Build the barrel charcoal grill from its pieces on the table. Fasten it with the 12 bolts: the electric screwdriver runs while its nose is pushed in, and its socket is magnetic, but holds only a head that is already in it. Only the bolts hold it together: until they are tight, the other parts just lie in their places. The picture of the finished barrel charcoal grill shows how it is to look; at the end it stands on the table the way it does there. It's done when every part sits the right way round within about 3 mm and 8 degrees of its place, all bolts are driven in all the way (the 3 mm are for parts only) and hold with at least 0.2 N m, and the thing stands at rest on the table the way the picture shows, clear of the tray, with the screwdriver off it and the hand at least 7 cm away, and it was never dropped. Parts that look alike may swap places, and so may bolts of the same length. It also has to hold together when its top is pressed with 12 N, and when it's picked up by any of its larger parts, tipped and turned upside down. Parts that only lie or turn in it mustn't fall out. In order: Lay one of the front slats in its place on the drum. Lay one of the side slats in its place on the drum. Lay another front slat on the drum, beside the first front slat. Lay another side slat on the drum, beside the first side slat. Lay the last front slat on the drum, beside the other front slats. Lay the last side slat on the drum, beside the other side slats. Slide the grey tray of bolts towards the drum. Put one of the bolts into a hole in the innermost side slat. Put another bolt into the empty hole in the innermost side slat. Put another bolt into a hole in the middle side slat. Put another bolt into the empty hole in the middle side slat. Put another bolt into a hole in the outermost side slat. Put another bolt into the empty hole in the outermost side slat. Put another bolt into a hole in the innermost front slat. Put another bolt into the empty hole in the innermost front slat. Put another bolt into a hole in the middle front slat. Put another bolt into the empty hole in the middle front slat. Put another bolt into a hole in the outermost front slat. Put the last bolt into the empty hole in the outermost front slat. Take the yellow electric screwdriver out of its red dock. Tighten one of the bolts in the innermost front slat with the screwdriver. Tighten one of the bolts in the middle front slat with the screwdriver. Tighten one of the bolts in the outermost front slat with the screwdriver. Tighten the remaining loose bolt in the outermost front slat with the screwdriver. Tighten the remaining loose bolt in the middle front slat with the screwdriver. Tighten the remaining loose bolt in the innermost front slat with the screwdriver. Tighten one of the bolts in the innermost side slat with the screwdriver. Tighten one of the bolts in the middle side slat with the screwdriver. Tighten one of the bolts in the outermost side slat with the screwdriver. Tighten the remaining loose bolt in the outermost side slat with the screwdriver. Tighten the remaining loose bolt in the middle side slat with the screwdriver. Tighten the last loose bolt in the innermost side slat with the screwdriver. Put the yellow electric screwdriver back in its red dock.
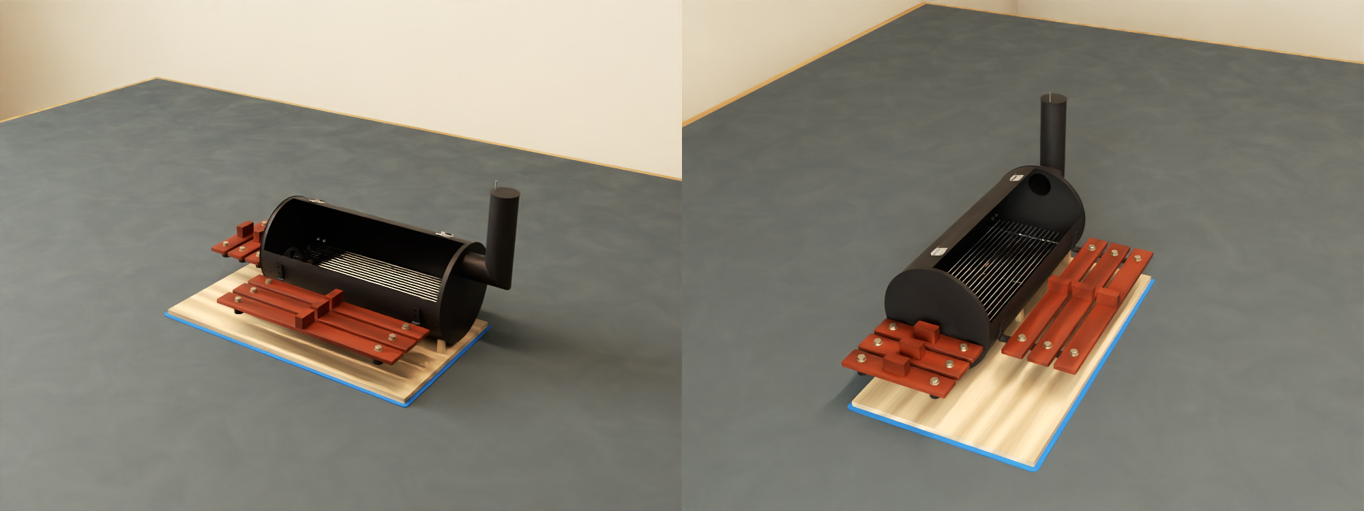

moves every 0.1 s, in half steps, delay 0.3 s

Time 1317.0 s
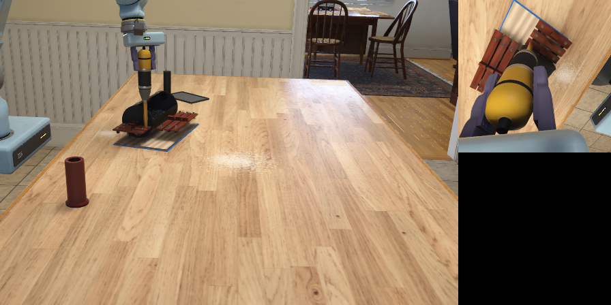C520 R439573604513596476412500452036e358491619

hold
hold
hold
hold
hold
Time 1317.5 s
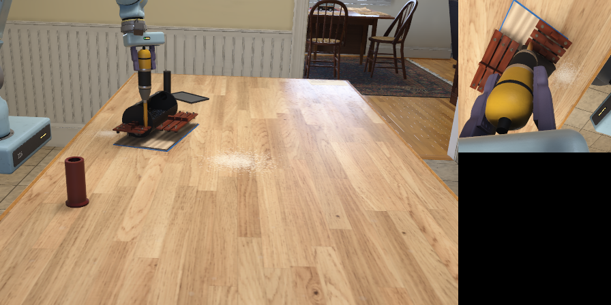C520 R439573604513596476412500452036e358491619

hold
hold
hold
hold
hold
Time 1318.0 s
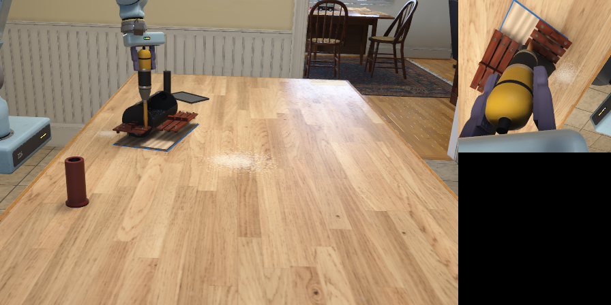C520 R439573604513596476412500452036e358491619

hold
hold
hold
hold
hold
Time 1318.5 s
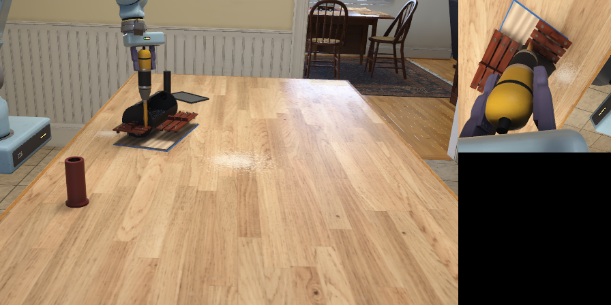C520 R439573604513596476412500452036e358491619

hold
hold
hold
hold
hold
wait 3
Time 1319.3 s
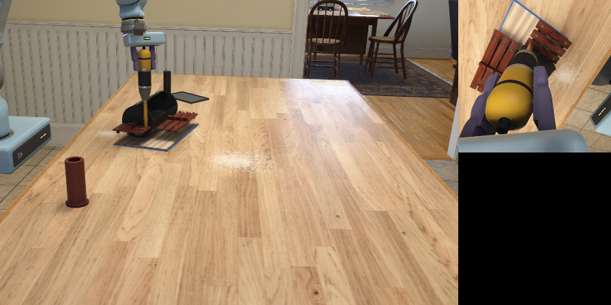C520 R439573604513596476412500452036e358491619

hold
hold
hold
hold
hold
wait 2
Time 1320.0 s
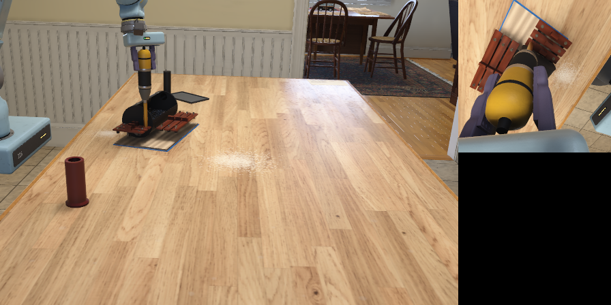C520 R439573604513596476412500452036e358491619

hold
hold
hold
hold
hold
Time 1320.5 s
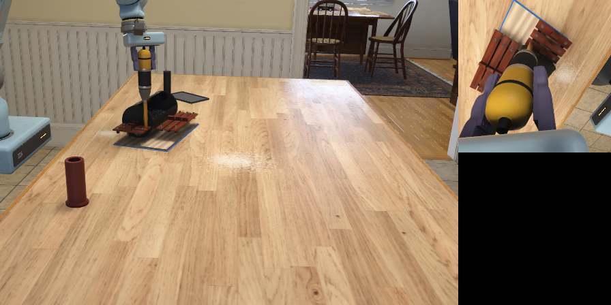C520 R439573604513596476412500452036e358491619

R502508500
R502504500
R500496498
R502486498
R508478494
R518466489
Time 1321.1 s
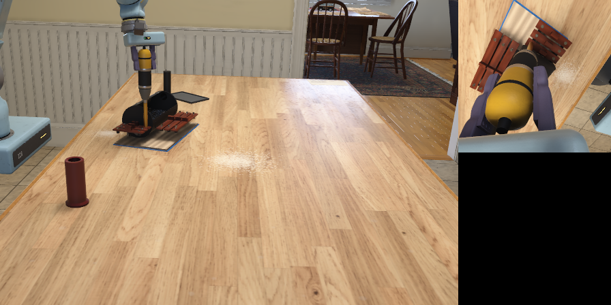C520 R439572604512596476412499452036e358491619

R534466485
R548470486
R546478500
R535484521
R515492539500500500500
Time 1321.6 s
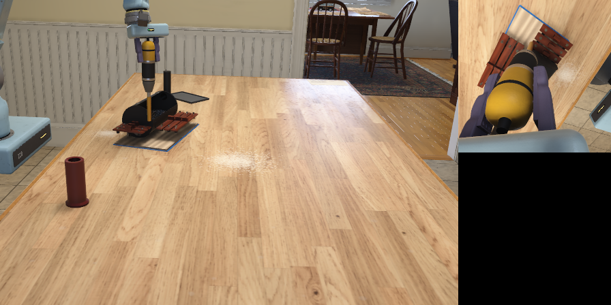C520 R444566602513596476412499452036e360492619

R500498548
R491498538
R491498524
R494498512
hold
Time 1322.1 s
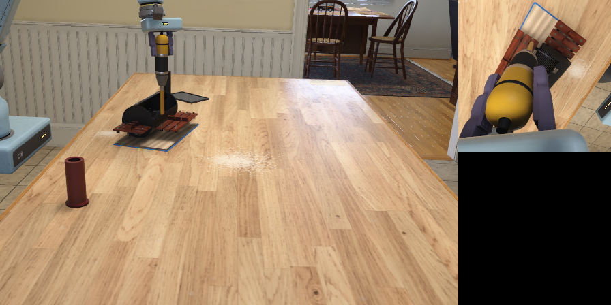C520 R451563609512596476412499452036e365495620

hold
hold
hold
hold
hold
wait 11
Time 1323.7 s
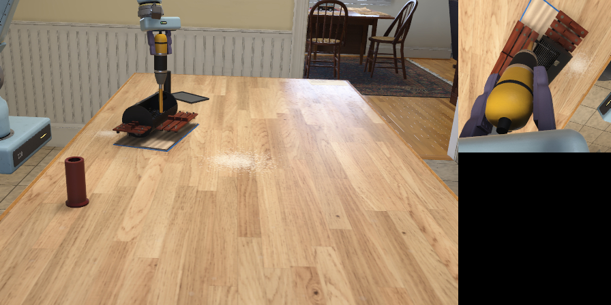C520 R450563612512596476412499452036e364494621

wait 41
R500506500
R506524504496500504500
R512540508492500506500
R512536510492500504500
R504516506496500502500
hold
hold
R500498500
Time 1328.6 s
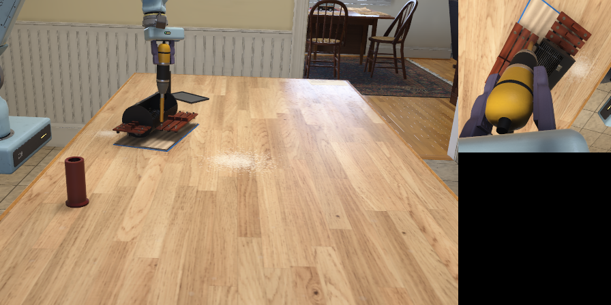C520 R451570613508595471412494453036e369497622

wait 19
R500500500
R500504500
R500510500
R498512500
R500514500
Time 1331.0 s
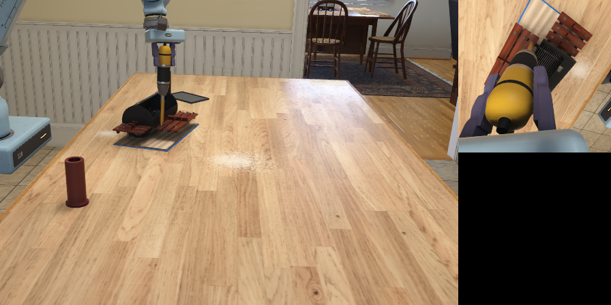C520 R452571613508595471412493453036e370497622

hold
hold
R500510500
hold
R500512500
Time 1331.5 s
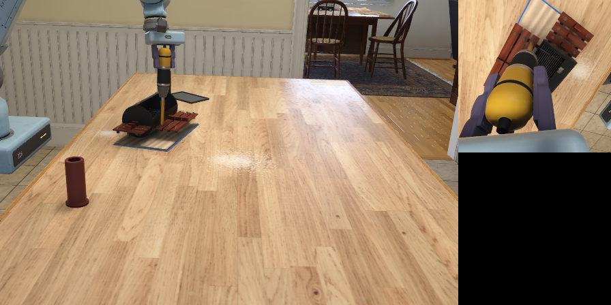C520 R452572613508595471412493453036e370497622

hold
R498512498502500500500
R498512496504500498500
R496512496
R498512496504500500500
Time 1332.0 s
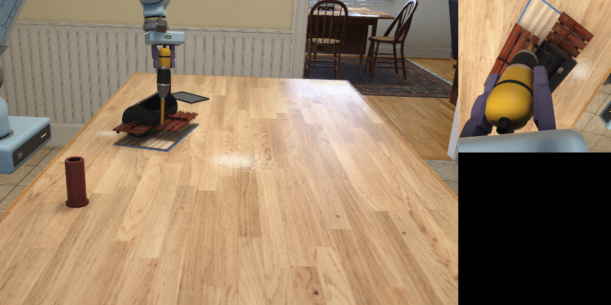C520 R451572613509595471412494453036e370497622

R496512494504500500500
R496512494504500498500
R496512496
R498512496504500500500
R498512494504500500500
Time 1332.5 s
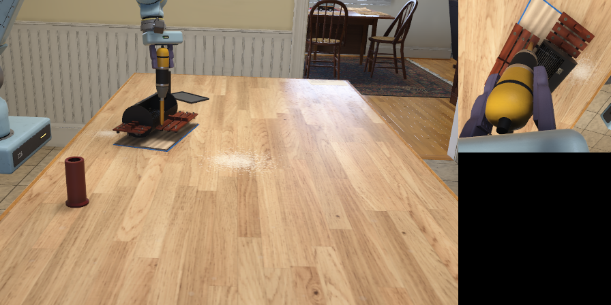C520 R450572612511596474412497453036e369496621

R496512496504500500500
R498512498
hold
hold
hold
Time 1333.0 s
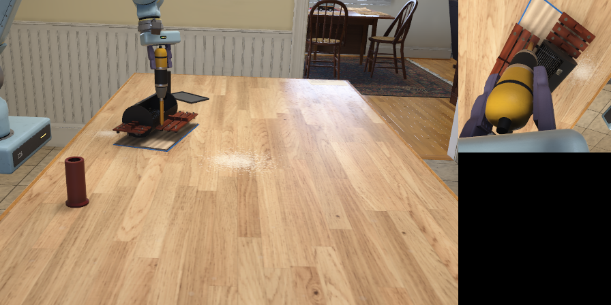C520 R450573611513596476412500453036e367495620

hold
R500514500
hold
R500512500
hold
hold
hold
R500514500
hold
R500512500
hold
hold
R500514500
hold
hold
R500512500
hold
hold
hold
R500514500
hold
hold
R500512500
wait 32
R500508500
R498502500
R498488500
R498476500
R498466502
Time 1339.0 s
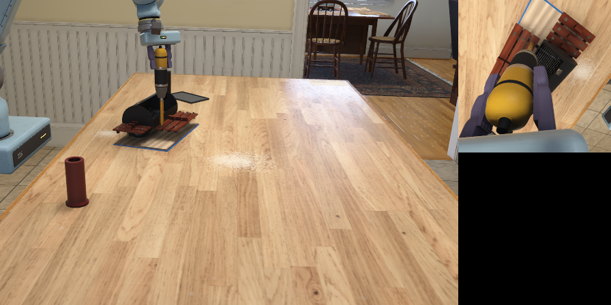C520 R450573611513596476412500453036e367495620

R498460504
R498468506500500500500
R498480504
hold
hold
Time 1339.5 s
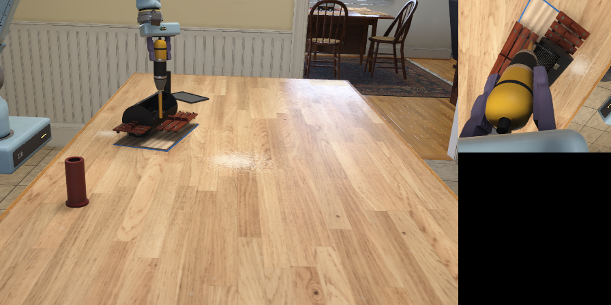C520 R449565611512596476412500453036e364494621

hold
hold
hold
hold
hold
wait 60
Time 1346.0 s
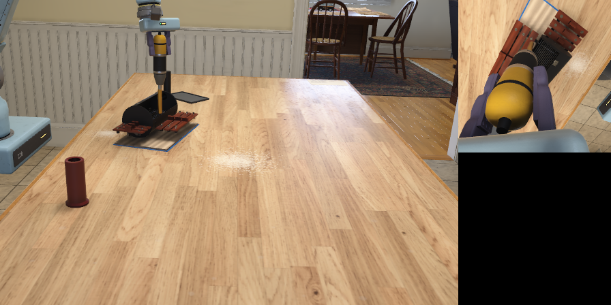C520 R449564612512596476412499453036e364494621

R502502500500500502500
R510514498500500506500
R520528495500500510500
R522532493502500510500
R518526495502500508500
R508512498500500504500
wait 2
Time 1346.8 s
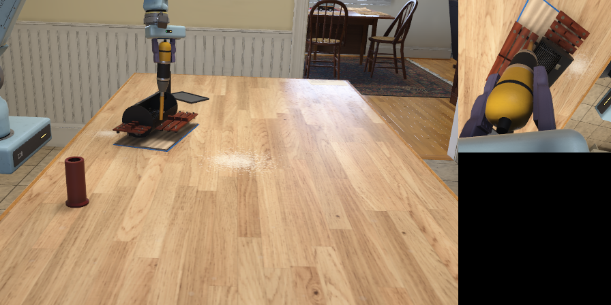C520 R453570611505597477412493453036e373499620

hold
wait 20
R500502500
R500506500
R500510500
R500514500
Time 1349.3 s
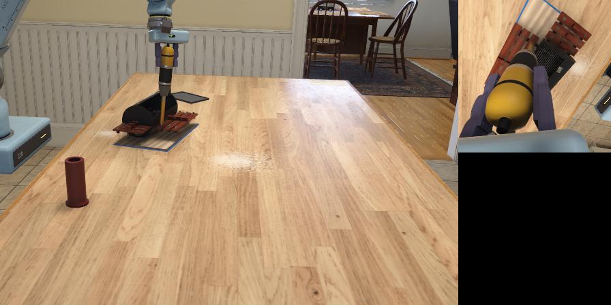C520 R454571611504597477412492453036e373499620

hold
hold
R500510500
hold
hold
R502512500
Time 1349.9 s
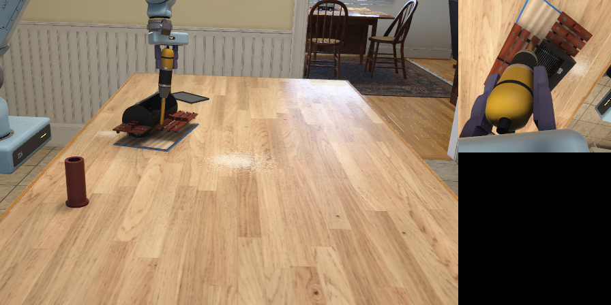C520 R453572611504597477412492453036e374499619

R500512500500500498500
R496512500
R494510500500500496500
R494512500500500496500
R494512500500500496500
R494512500500500496500
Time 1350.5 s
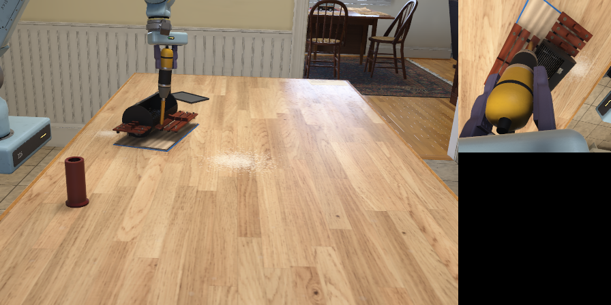C520 R453572611505597477412494453036e372498620

R492512500500500496500
R494512500500500496500
R494512500500500496500
R494512500500500496500
R496512500
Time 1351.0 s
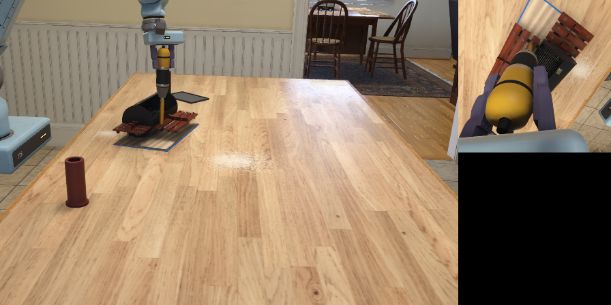C520 R451572611510597477412498453036e368496620

hold
hold
R500512500
hold
hold
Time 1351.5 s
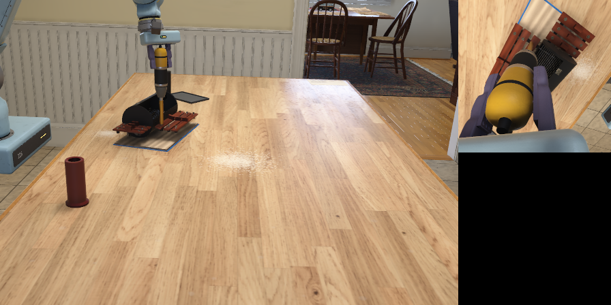C520 R450572611513596477412500453036e367495620

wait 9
R500514500
hold
R500512500
hold
hold
hold
hold
hold
hold
hold
hold
R500514500
hold
hold
hold
hold
hold
hold
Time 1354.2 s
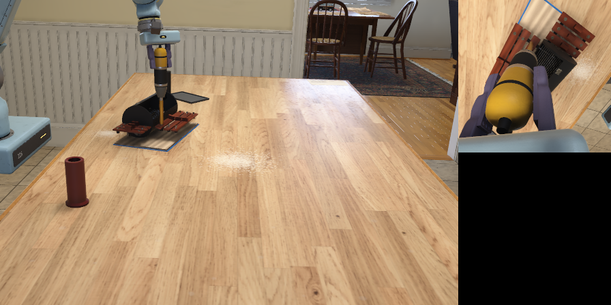C520 R449572611513596476412500453036e366495620

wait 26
R502510500
R500506500
R500498500
R500484500
R500472502
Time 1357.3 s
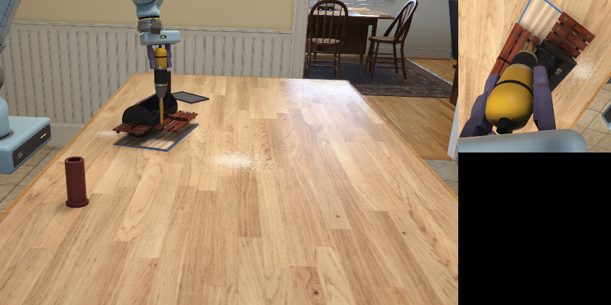C520 R450572611513596476412500453036e367495620

R498462504
R496464504
R498472504500500500500
R500484504
hold
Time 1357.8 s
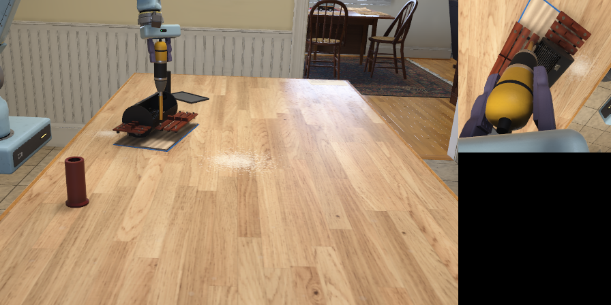C520 R449567611512596477412499453036e365495621

hold
hold
hold
hold
hold
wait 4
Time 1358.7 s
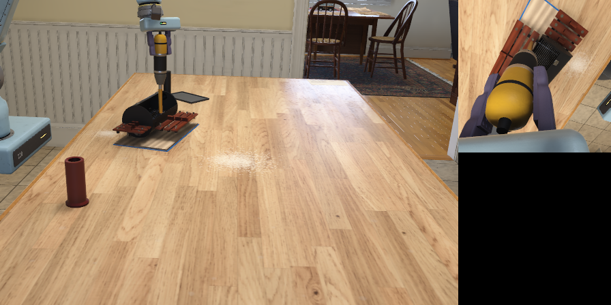C520 R449563612512596477412499453036e364494621

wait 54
R496506500498500498500
R494522502496500496500
R490532504494500494500
R490532506496500494500
R492520504498500494500
hold
R498498500
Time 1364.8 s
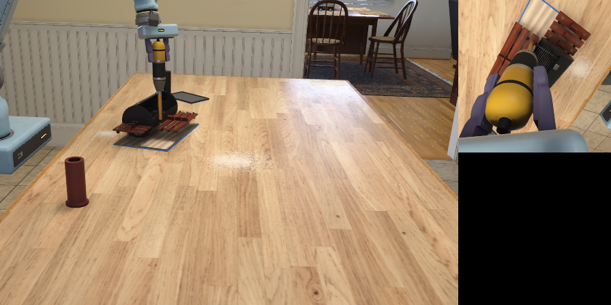C520 R448569613514595473412500453036e364494622

hold
hold
hold
hold
hold
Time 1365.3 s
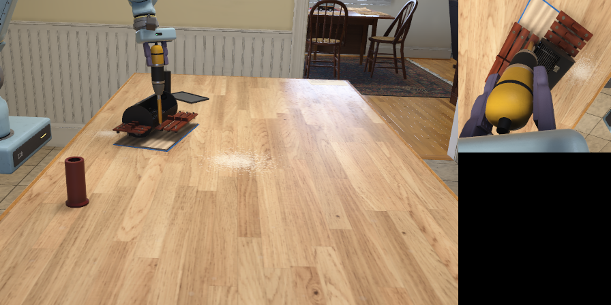C520 R447571613516595473412502453036e363493622

hold
hold
hold
hold
hold
hold
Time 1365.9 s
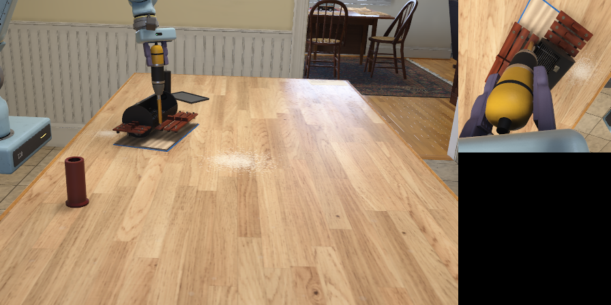C520 R447571613516595473412502453036e363493622

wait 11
R500500500
R500506500
R500510500
R500512502
R500506500
R500508500
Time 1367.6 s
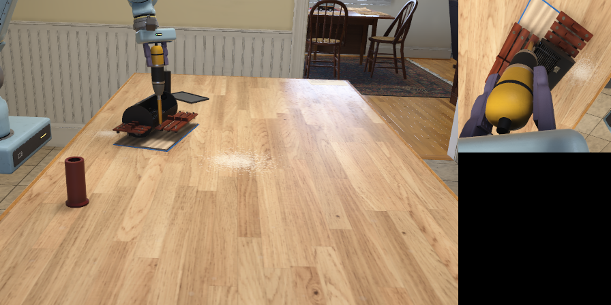C520 R447572613517595473412502453036e363493622

R500510500
hold
R500508500
R500510500
R502510500502500502500
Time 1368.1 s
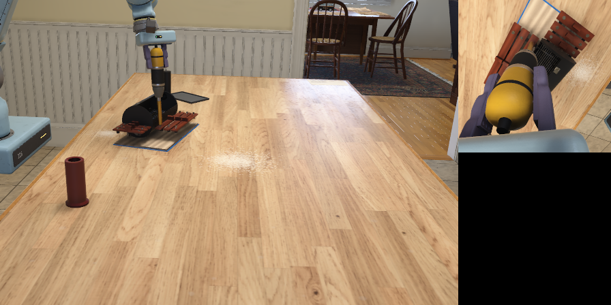C520 R447573613517595472412502453036e363493622

R504508498
R506510498502500504500
R506510496504500504500
R506512496
R506512496504500504500
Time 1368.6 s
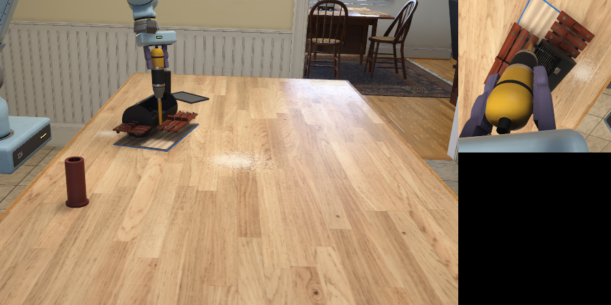C520 R447573613516595473412501453036e364494622

R506512498
R506512496
R506512496502500502500
R506510496504500504500
R506510498
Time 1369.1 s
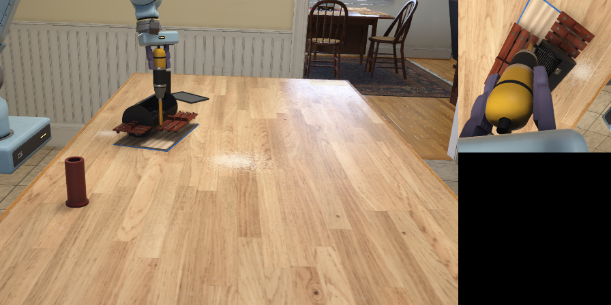C520 R449573612514596475412500453036e366495621

R502512500
hold
hold
hold
R502512500
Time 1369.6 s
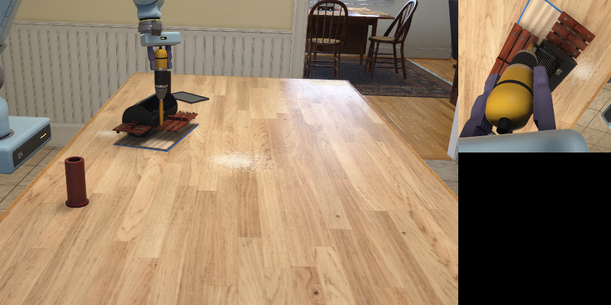C520 R450573611513596477412500453036e367495620

hold
hold
hold
R500512500
hold
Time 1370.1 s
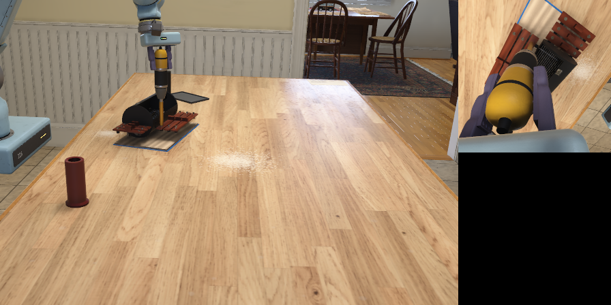C520 R450573611512596477412500453036e367496620

hold
R502512500
hold
hold
hold
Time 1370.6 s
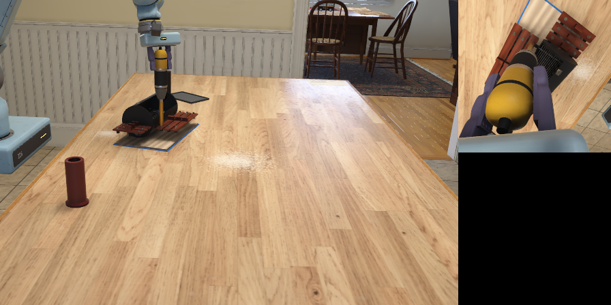C520 R450573611513596477412500453036e367496620

hold
R500512500
hold
R502512500
hold
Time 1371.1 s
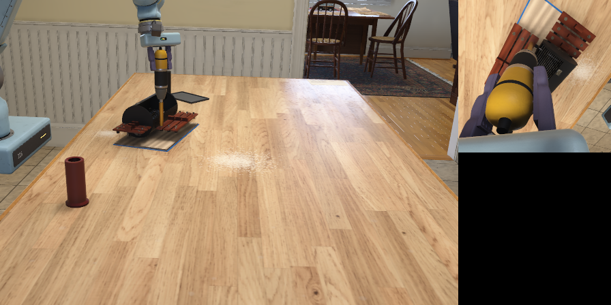C520 R450574611512596477412500453036e367496620

hold
R500512500
hold
hold
R502512500
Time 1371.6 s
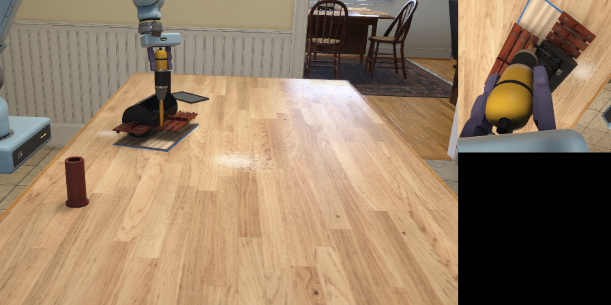C520 R450574611512596477412500453036e367496620

hold
hold
R500512500
hold
hold
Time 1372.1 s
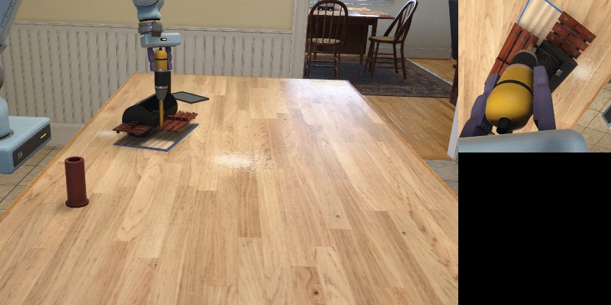C520 R450574611512596477412500453036e367496620

R502512500
hold
hold
hold
hold
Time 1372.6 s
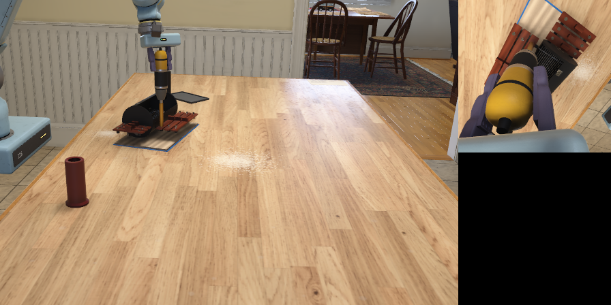C520 R450574611512596477412500453036e367496620

hold
hold
hold
hold
hold
